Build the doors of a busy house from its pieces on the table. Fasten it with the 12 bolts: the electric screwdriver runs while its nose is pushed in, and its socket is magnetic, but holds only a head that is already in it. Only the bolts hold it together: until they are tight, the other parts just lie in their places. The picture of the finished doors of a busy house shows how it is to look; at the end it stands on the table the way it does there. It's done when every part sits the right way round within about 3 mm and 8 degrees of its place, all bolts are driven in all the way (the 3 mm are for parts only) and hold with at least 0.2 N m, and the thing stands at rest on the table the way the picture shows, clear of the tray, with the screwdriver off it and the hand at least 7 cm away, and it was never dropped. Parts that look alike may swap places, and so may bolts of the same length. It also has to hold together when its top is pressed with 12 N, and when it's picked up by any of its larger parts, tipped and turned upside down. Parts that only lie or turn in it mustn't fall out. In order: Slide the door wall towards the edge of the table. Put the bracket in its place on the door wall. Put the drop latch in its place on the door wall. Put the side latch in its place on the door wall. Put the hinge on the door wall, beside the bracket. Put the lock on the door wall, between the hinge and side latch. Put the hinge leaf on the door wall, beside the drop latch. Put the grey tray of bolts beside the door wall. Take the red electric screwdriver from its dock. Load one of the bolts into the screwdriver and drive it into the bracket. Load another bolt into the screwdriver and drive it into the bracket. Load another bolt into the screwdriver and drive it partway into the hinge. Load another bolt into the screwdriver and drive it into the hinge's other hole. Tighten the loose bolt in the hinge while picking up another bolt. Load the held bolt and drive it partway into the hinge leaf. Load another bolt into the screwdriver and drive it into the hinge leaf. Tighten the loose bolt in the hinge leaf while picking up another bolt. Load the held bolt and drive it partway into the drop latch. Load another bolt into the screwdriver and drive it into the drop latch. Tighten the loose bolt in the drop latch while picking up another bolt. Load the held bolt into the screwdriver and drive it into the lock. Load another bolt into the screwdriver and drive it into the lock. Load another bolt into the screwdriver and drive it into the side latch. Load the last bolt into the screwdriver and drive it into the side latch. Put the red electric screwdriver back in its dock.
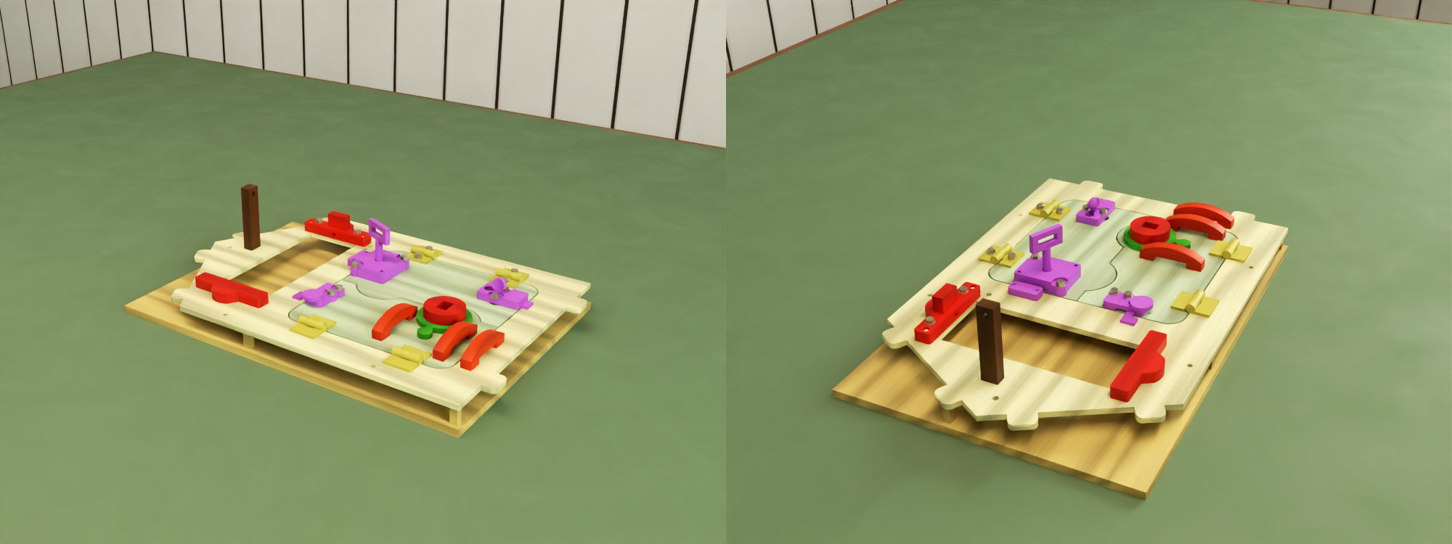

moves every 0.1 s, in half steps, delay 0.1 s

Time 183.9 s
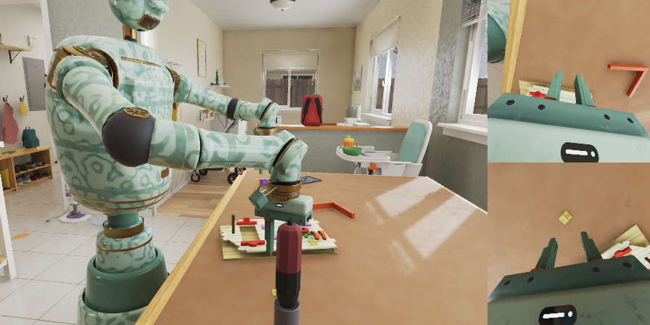C512 R522585408499600500413499549045e456519380 L522571527500600500600500510024e492516593

R498506497500520500491
R496514493500544500500
R495524489500568500500
R494530487499586498500
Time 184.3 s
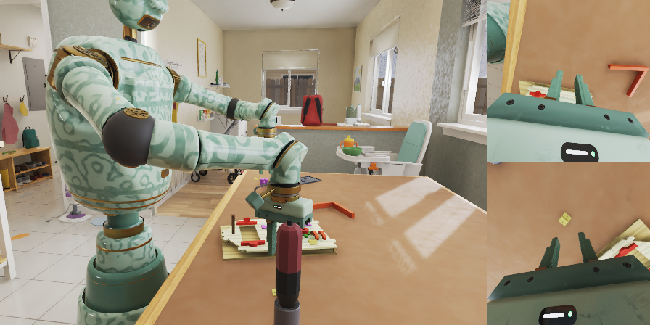C512 R521588407499600501426499567036e455520380 L522571527500600500600500510024e492516593

R493534486499594498500
R493534486500588500500
R494534487500574500503
R497532492500550500500
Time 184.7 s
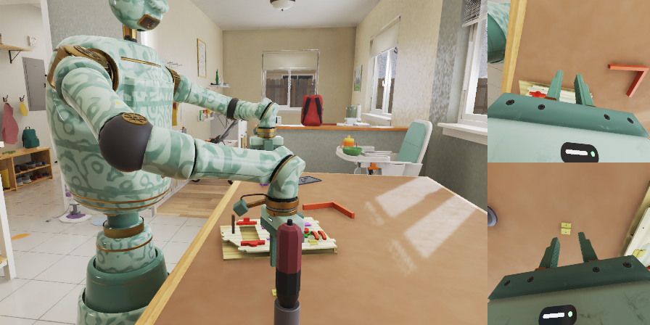C512 R520594404500600500473499596036e454522380 L522571527500600500600500510024e492516593

R499526496499526498495 L498498501
R499514498
R497506499500502500500
hold
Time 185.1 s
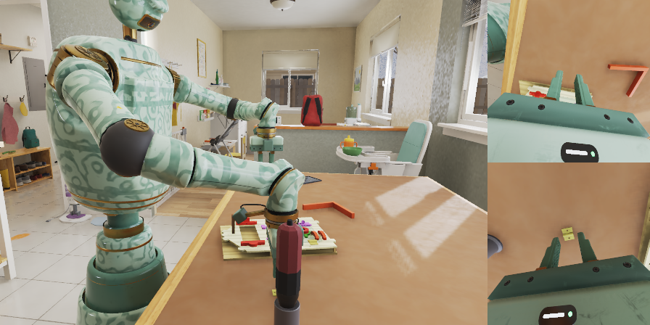C512 R520599403500600500497500600034e454524381 L521570527500600500600500510024e492516593

hold
R500498500
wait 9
R500502500
R499504498
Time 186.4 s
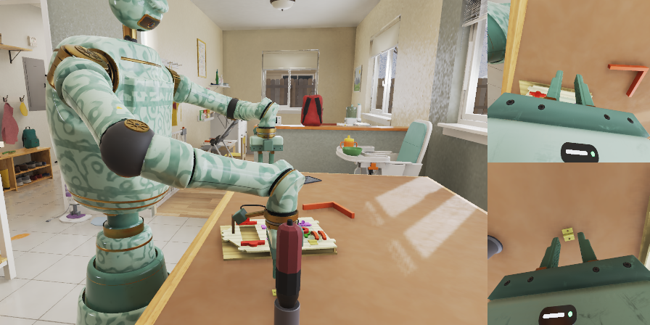C512 R520600403500600500497500600034e454524381 L521570527500600500600500510024e492516593

R499508498
R501510497502500499500
R502510499
R500510500
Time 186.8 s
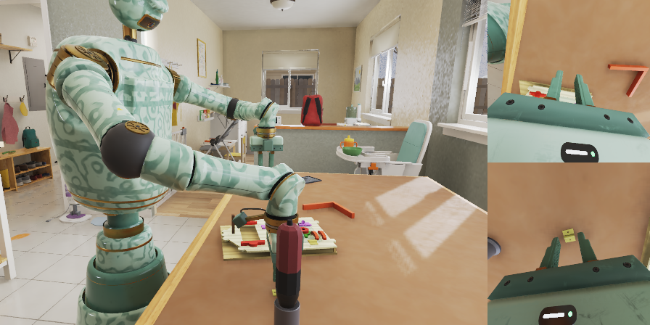C512 R520602402500600501497499600034e454525381 L521570527500600500600500510024e492516593

R498510501
R498510501
R498510501
R500510500
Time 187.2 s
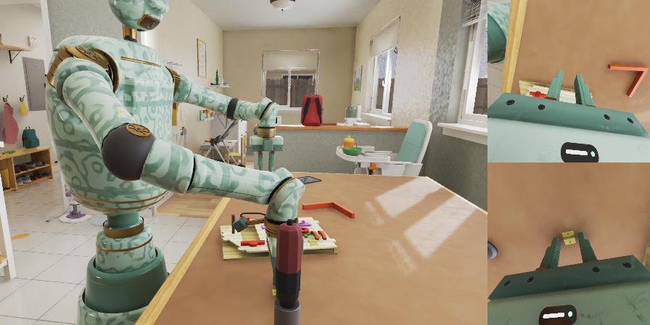C512 R520604402500600501497499600034e454526382 L521570527500600500600500510024e492516593

R499510498
R499508498
hold
R500498500
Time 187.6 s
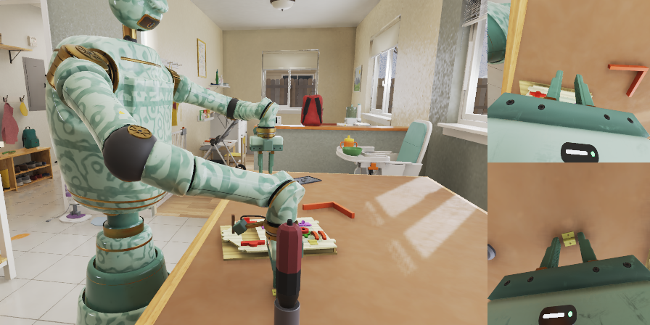C512 R520605402500600501497499600034e454527383 L521570527500600500600500510024e492516593

hold
hold
hold
hold
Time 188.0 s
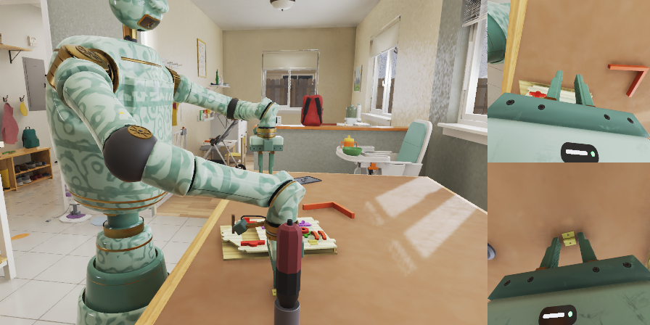C512 R520605402500600501497499600034e454527383 L521570527500600500600500510024e492516593

hold
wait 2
R498498501500500500478
hold
hold
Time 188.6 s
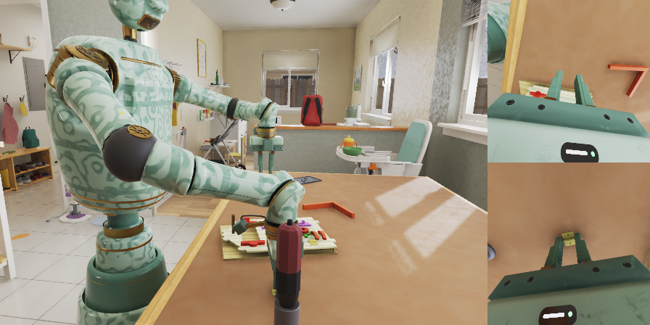C512 R520605403500600501497499600020e454527383 L521570527500600500600500510024e492516593

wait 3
R500498500
R500492500
R498478501
R497460499
R497452499
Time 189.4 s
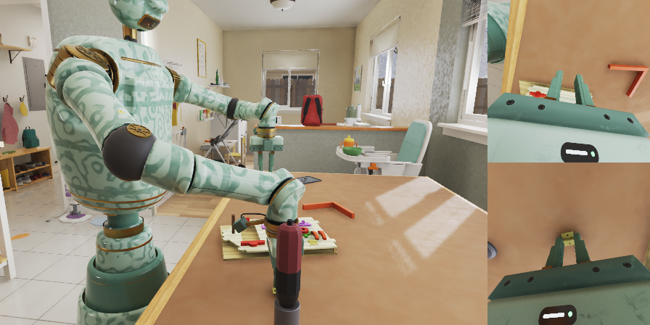C512 R520602402500600501497499600021e454525381 L521570527500600500600500510024e492516593

R500452500
R500466500
R500482500
hold
